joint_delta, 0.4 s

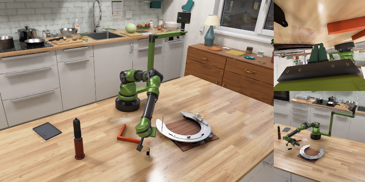R joints 5 67 -43 72 -12 144 120, 359 -118 40, -50 61 -61, -78 -63 0, 6. Camera 1101 -796 747, -71 56 -42, 61 79 3

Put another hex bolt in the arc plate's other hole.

R417454505457433432467494
